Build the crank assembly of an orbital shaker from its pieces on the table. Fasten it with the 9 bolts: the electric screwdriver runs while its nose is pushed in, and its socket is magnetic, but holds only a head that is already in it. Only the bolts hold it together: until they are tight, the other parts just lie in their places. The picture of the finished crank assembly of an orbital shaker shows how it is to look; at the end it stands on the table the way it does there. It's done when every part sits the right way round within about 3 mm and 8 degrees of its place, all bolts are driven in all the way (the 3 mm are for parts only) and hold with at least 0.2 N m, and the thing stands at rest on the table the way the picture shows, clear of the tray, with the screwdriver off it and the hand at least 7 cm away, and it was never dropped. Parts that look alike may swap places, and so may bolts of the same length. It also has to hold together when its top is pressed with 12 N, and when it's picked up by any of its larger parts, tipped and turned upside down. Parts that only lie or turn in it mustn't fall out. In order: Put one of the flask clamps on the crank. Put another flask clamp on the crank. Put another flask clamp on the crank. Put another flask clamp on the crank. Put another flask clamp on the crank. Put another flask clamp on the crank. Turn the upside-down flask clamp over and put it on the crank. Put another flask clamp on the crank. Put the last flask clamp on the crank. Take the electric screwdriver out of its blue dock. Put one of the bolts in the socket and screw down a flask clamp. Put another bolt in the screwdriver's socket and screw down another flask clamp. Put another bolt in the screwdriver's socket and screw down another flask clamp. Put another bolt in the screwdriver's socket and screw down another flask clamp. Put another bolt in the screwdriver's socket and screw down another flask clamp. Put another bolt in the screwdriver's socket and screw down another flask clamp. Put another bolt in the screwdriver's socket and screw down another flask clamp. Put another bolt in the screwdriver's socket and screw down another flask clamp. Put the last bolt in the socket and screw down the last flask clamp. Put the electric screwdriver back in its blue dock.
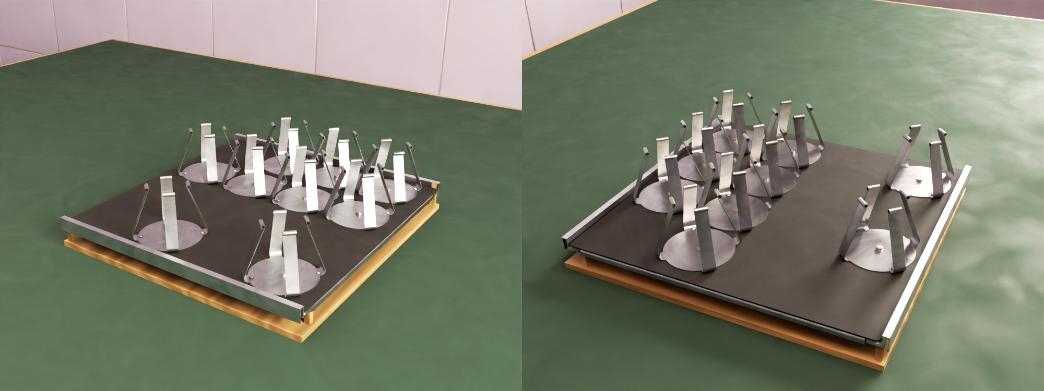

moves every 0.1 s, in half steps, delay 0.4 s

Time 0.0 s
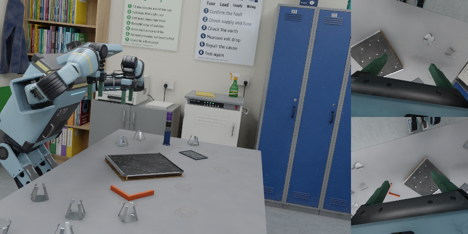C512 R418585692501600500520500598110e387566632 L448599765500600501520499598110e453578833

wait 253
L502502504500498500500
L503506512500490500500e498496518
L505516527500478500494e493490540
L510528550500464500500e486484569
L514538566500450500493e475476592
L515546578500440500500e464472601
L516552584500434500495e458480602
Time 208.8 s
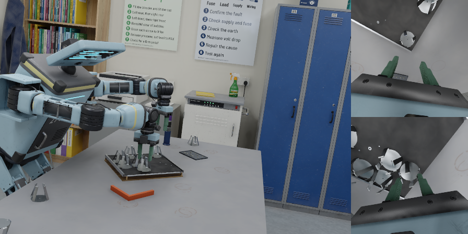C512 R484650678501600500595499468042e430592623 L498627749500600500432500573058e457582813

hold
hold
hold
hold
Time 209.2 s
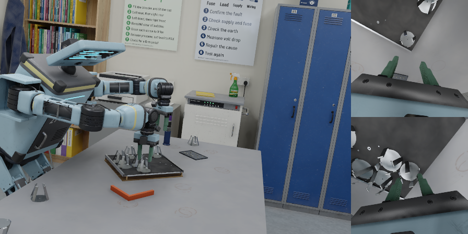C512 R484650678501600500595499468042e430593623 L498627749500600500432500573058e457582813

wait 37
R500502500502502500515
hold
R500500500500500500500
hold
R500498500
R500492500
R500482498
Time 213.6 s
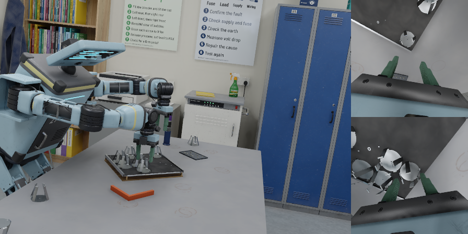C512 R484651678501600501595499467057e430593623 L498627749500600500432500573058e457582813

R498470496500502500500
R495462491500504500505
R489464477500514500500
R481470459500524500503
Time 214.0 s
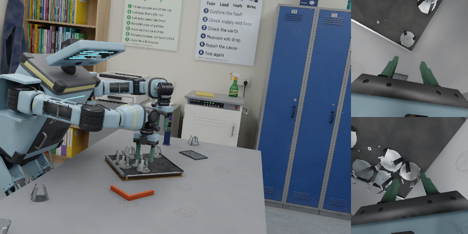C512 R484650679501600500595499468057e430593623 L498627749500600500432500573058e457582813

R469482440500536502500
R456492424500544502500
R449500416500548500500e456496412
R448502413500552500505
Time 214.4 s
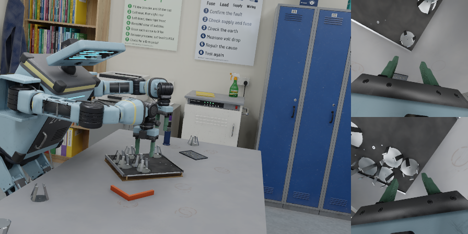C512 R483644677501600500594499465062e429589620 L498627749500600500432500573058e457582813

R452504412500554502500
R454506410500552502506
R454504410500552500500
R450506412500552500500
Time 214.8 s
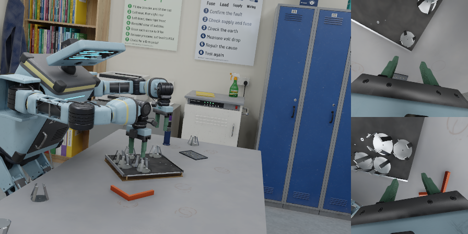C512 R474640661501600500577499437061e422588603 L498627749500600500432500573058e457582813

R450506412500552502500
R452504410500552502505
R450502410500552500500
R448500409500552500500e417492448
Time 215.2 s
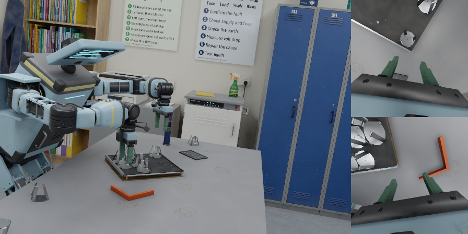C512 R463641642501600500547499412068e409589586 L498627749500600500432500573058e457581813

R448500409500552502500
R450500412500552502505
R450502414500552500500
R450504414500552500500
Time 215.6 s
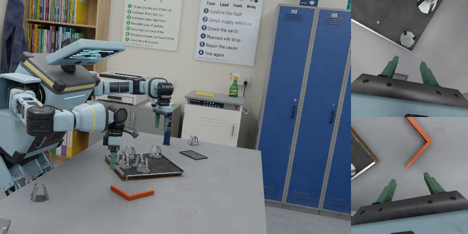C512 R453642622501600500509500400073e393590573 L498627749500600500432500573058e457581813

R450502410500552502500
R450500410500552502505
R452500410498552500500e425488489
R454500414498552500500
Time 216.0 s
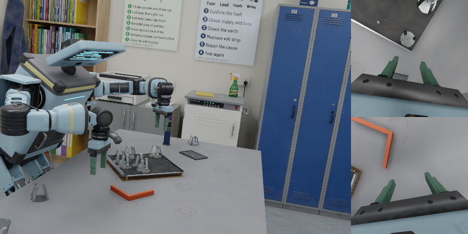C512 R443642606501600500475500403078e374589565 L498627749500600500432500573058e457582813

R454498414500552500500
R454500412500552500504
R450502410500552502500
R446504409500552502503
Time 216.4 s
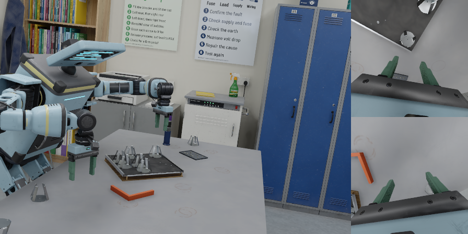C512 R430642584501600500436500423083e357588561 L498627749500600500432500573058e457582813

R446506409498552500500
R446508413498552500500
R450504414500552500500
R454502412500552500505
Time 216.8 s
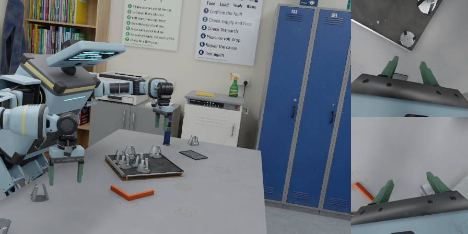C512 R420643565501600500411500454087e343587561 L498627749500600500432500573058e457582813

R456502412500552500500
R454504410498552500500
R452502410498552500500
R452502412500550500504
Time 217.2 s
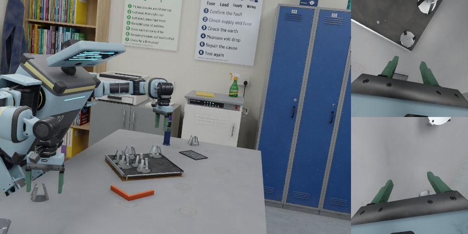C512 R409644548500600499401500487090e333586563 L498627749500600500432500573058e457582813

R457504422500544500500
R463504437498538502500
R473504457498528502500
R483502474498518500500
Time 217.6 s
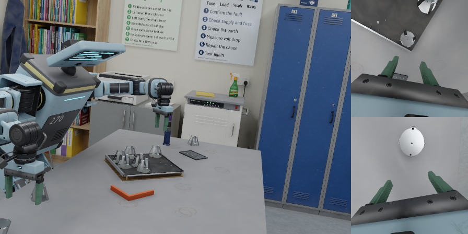C512 R398644526501600499405501532095e330586563 L498627749500600500432500573058e457582813

R491502489
hold
R500500500
hold
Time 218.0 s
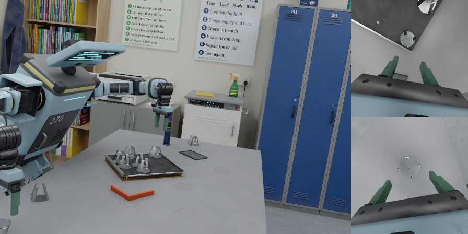C512 R390645512500600500418500557099e332586563 L498627749500600500432500573058e457582813

hold
hold
hold
hold
hold
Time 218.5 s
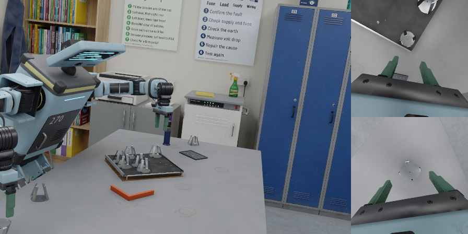C512 R389645511500600499420501560099e332586563 L498627749500600500432500573058e457582813

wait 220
R500502500
R500506500
R498514500
R496524498
R496532498
R500540500502498500500
R502540500
R500538500
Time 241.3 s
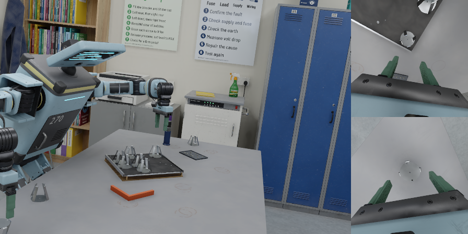C512 R389647511500600499420501560099e332586563 L498627749500600500432500573058e457582813

R500532500e506496499
R500524500
R500518500
R498514502
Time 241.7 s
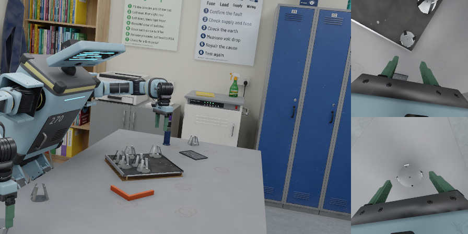C512 R388654511500600500419500559099e333588563 L498627749500600500432500573058e457582813

R500506500
hold
hold
hold
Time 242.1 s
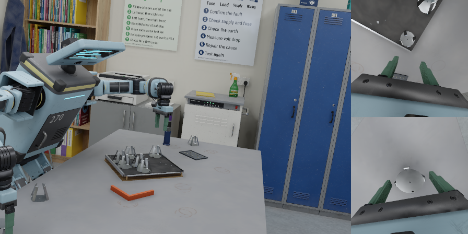C512 R388660511500600500419500559099e334587563 L498627749500600500432499573058e457582813

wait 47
R500500500500500500460
R500500500500500500460
R500500500500500500460
R500500500500500500460
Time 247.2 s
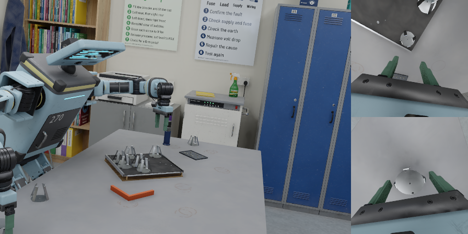C512 R388661511500600500419500559099e334588562 L498627749500600500432500573058e457582813

R500500500500500500490
R500492500500500500490 L499498492496500502500
R500482500500500500490 L496494479487500505504
R500466500 L490488461477500507500
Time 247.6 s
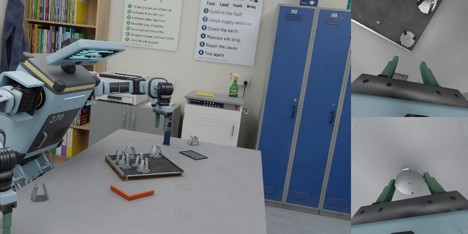C512 R388661511500600500419500559073e334588562 L498627749500600500432500573058e457582813

R498450498 L486484444469500510500
R500434498 L484480432460502513500
R504428504 L483476423452502515500
R510430517504502498500 L485474422450500516500
R516440534510506497500 L487472422450500516500
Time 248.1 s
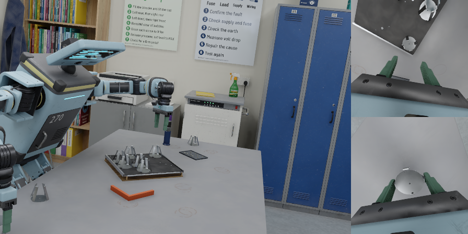C512 R388657511500600500419500559073e334587563 L497626745497600491432504573062e457582813

R529458560517508496500 L487472420450500516500
R541472581523510495500 L485472420450500516504
R550480590525512495500 L485470422450500516500e505528491
R556482591527512493500 L487468424450500516500
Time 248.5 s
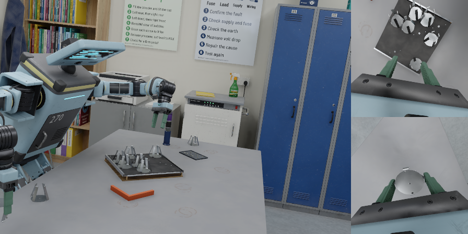C512 R389642512501600501420500559073e332585563 L494621729486591460431520570062e458585812

R558484593529512493500 L487470424450502514500
R558484593529512495500 L484470426450502514500
R557484595529512495500 L482470425450500516500
R557482597529512495500 L484470428450500516500
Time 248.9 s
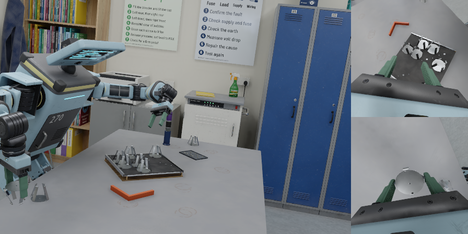C512 R397635527505599515424494565073e331584563 L491615711476568430428536559066e459591810

R557482597529512495500e516498498 L488470432454500515500
R557482599529512497500 L493470439460500513500
R555480597529512497500 L497476457471498509500
R555476595529510497500 L497490473481498506500
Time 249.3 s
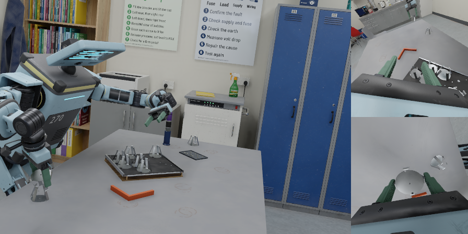C512 R410632548511594533430484569073e334585562 L487608695469535411423546545066e460602806

R558474593530510498500e531500496 L497492488490500503500
R558476589530510498500
R556476589529510497500
R554478593528510499500
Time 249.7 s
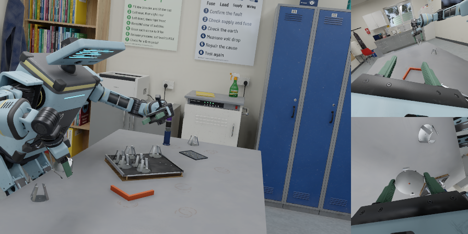C512 R422627568517585550436471571073e338585562 L485602682467505406419550531066e461613797

R554476593530508501500e538504498
R556478593530508501500
R554474589530508499500
R550474588530508499500
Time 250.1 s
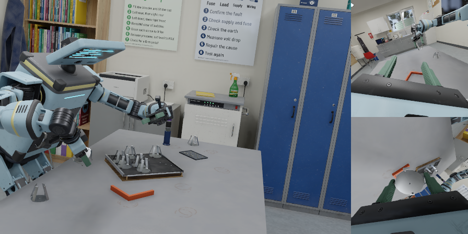C512 R434622588523572566440457567073e345586561 L485601681467500405418550528066e461615795

R552476589530508501500
R556476591530506501500
R554476591530506501500
R550474588530506501500e555514512
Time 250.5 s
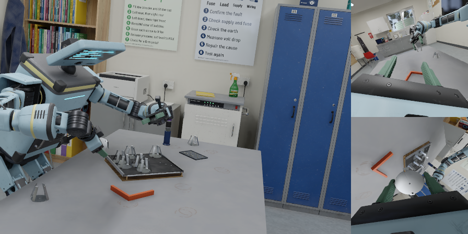C512 R446617608526556579444442560073e354588561 L485601681467500405418550528066e461615795

R552472589530504501500
R558472591528504501500
R560474592530504503500
R554474587530504503500
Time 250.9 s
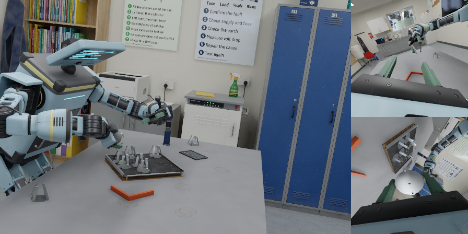C512 R457612628529537588447430548073e366592563 L485601681467500405418550528066e461615795

R548476576528502503500
R543480563524502501500
R533488546518502500500
R520492533512502501500
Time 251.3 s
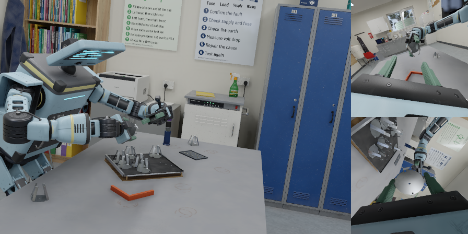C512 R468606645531521593449421534073e380596568 L485601681467500405418550528066e461615795

R508496515
hold
R500500500
hold
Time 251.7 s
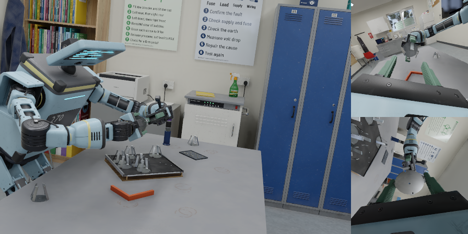C512 R478601662532502595452414518073e392603575 L485601681467500405418550528066e461615795

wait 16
L498500496
L495500489
L492500479500500498500e507494491
L493502473
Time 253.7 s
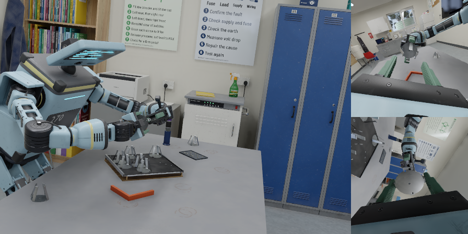C512 R480601664533500595452414516073e393604576 L485601681467500405418550528066e461615795

L491500471500500498500
L489498473
L491496475
L494498481
